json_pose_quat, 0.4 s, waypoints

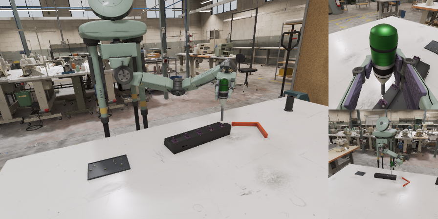R 745 320 209, 67 -67 -33, -71 -71 1, 37. Base. Camera 1355 -198 429, -87 35 -34, 39 92 -6
{"arm": {"position": [0.745, 0.320, 0.209], "rotation": [0.224, 0.755, -0.310, 0.534], "gripper": 0.037}, "base": [0.000, 0.000, 0.000]}

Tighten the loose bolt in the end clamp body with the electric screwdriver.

{"arm": {"position": [0.743, 0.321, 0.200], "rotation": [0.224, 0.754, -0.310, 0.534], "gripper": 0.020}}
